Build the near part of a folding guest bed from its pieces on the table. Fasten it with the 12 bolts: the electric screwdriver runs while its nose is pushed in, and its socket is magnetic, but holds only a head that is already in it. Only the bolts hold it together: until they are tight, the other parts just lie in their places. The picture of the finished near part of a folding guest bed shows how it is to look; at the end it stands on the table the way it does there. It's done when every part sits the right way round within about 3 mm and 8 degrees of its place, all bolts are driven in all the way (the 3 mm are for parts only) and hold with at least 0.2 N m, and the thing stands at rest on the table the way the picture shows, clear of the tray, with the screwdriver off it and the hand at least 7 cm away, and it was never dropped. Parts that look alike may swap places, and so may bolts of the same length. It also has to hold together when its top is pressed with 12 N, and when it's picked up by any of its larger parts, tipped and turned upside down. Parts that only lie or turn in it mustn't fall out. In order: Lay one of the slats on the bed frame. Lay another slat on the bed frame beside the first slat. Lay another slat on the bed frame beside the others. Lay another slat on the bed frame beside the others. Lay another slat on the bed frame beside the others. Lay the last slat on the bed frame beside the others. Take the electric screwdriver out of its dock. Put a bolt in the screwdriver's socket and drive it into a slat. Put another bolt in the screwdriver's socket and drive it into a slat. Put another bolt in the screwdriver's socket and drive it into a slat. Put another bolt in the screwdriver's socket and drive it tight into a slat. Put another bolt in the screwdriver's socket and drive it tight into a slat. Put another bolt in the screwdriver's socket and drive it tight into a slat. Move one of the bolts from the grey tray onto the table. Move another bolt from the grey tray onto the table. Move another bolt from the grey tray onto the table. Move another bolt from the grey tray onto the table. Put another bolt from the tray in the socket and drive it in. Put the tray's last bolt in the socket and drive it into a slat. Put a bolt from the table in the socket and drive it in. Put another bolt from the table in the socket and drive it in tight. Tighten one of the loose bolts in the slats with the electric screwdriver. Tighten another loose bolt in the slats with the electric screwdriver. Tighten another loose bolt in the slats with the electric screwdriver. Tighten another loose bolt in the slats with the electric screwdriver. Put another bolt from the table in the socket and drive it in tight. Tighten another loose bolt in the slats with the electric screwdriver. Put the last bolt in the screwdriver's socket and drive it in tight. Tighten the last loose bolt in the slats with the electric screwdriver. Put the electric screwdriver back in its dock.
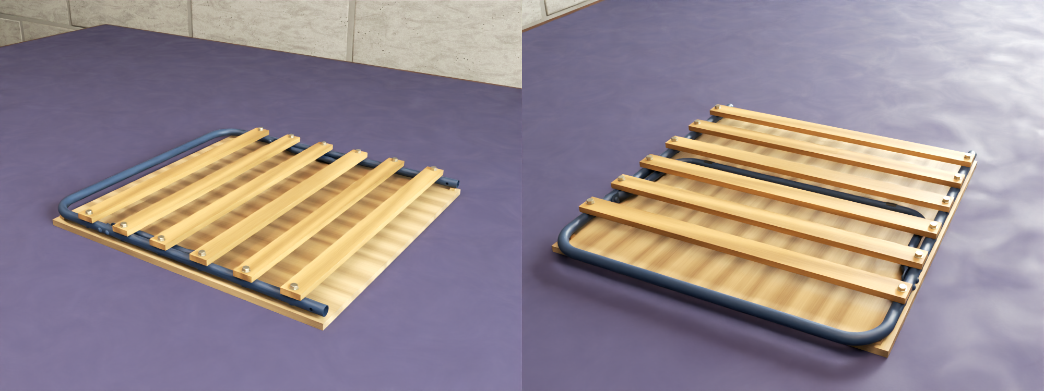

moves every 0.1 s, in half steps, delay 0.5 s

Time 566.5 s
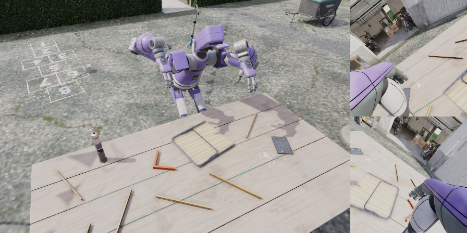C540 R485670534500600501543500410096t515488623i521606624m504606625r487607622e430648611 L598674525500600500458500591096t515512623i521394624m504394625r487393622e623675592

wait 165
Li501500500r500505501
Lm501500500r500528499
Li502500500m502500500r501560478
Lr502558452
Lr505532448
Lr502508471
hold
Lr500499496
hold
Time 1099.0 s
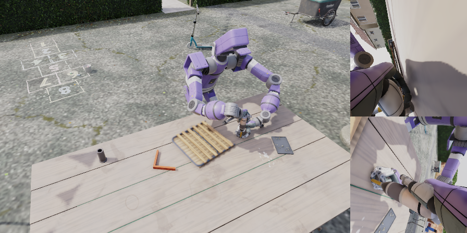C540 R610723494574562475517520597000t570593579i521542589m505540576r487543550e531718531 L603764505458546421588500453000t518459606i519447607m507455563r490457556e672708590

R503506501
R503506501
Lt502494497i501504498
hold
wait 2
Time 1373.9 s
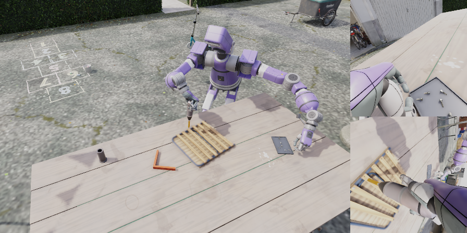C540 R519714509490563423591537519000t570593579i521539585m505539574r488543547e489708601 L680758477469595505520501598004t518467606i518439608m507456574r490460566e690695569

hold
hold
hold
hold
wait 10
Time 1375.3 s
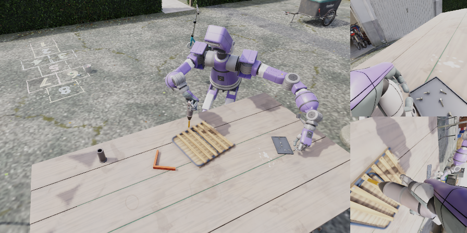C540 R519714509490563423591537519000t570593579i521539585m505539574r488543547e489708601 L680758477469595505520501598004t518467606i518439608m507456574r490460566e690694569

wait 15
R501498502
R499502507
R498504510
R496506511
R497504508
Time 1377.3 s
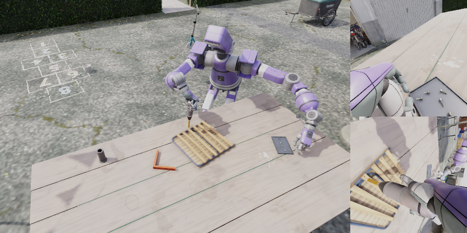C540 R519714509490563423591537519000t570593579i521539585m505539574r488543547e489708601 L680758477469595505520501598004t518467606i518439608m507456574r490460566e690694569

hold
hold
hold
hold
hold
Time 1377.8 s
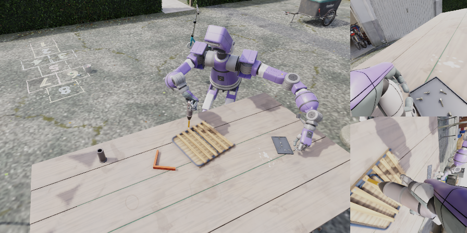C540 R519715511490563423591537519000t570593579i521539585m505539574r488543547e488709603 L680758477469595505520501598004t518467606i518439608m507456574r490460566e690694569

hold
hold
hold
hold
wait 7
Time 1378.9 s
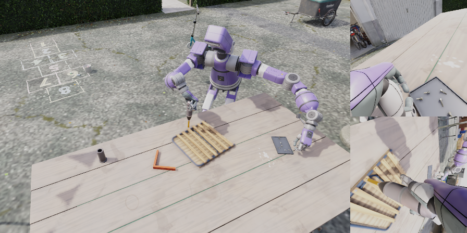C540 R519715511490563423591537519000t570593579i521539585m505539574r488543547e488709603 L680758477469595505520501598004t518467606i518439608m507456574r490460566e690694569

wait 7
R501500502
hold
R500502500
R500502500
R500502500
hold
R501500502
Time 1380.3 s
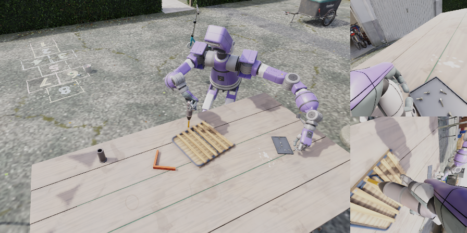C540 R519716511490563423591537519000t570593579i521539585m505539574r488543547e488709603 L680758477469595505520501598004t518467606i518439608m507456574r490460566e690694569

R501502502
hold
hold
R500500500
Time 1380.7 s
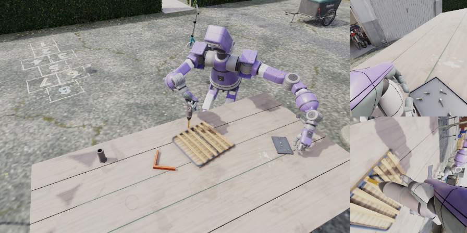C540 R518716511490563423591537519000t570593579i521539585m505539574r488543547e488710603 L680758477469595505520501598004t518467606i518439608m507456574r490460566e690694569

hold
R501500502
R501500502
hold
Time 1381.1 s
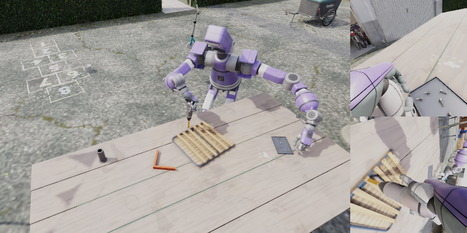C540 R519717511490563423591537519000t570593579i521539585m505539574r488543547e488710603 L680758477469595505520501598004t518467606i518439608m507456574r490460566e690694569

R498500501
R500500500
R501502502
hold
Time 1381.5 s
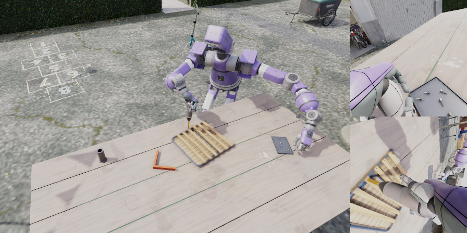C540 R519717511490563423591537519000t570593579i521539585m505539574r488543547e488710603 L680758477469595505520501598004t518467606i518439608m507456574r490460566e690694569

R501500502
R500500500
hold
R501502502
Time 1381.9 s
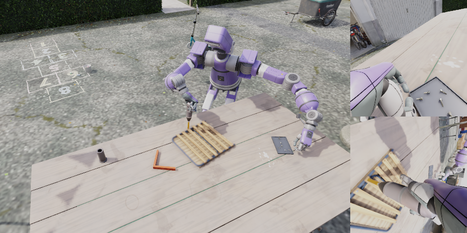C540 R518718511490563423591537519000t570593579i521539585m505539574r488543547e488711603 L680758477469595505520501598004t518467606i518439608m507456574r490460566e690694569

hold
R500498500
hold
R500498500
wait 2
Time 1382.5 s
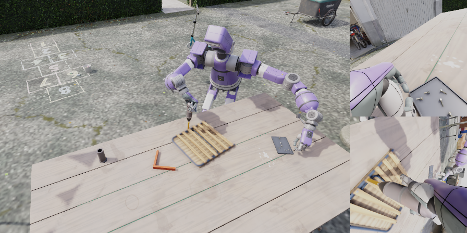C540 R519718511491563423591537519000t570593579i521539585m505539574r488543547e488711603 L680758477469595505520501598004t518467606i518439608m507456574r490460566e690694569

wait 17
R498498501500500500500
R497500499
R499500498
hold
R502500499
R501500502
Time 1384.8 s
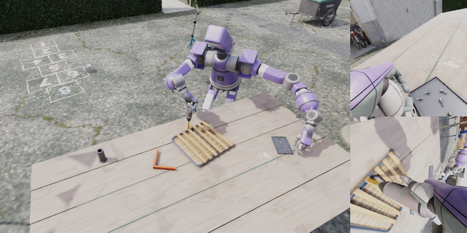C540 R519718511490563423591537519000t570593579i521539585m505539574r488543547e488711603 L680758477469595505520501598004t518467606i518439608m507456574r490460566e690694569

R499500503
R496500500
R495500498
R498498496
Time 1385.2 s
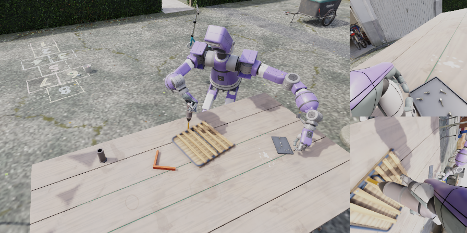C540 R518718511490563423591537519000t570593579i521539585m505539574r488543547e488711603 L680758477469595505520501598004t518467606i518439608m507456574r490460566e690694569

R503498496
R506498499
R506498504
R503498505
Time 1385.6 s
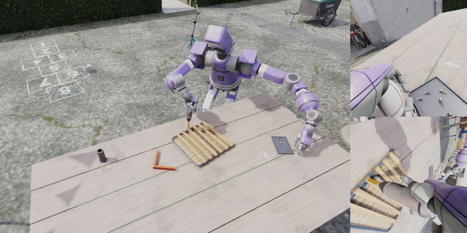C540 R518718511490563423591537519000t570593579i521539585m505539574r488543547e488711603 L680758477469595505520501598004t518467606i518439608m507456574r490460566e690694569

R495498504i500498494
R492500502
R493500499
R500502496
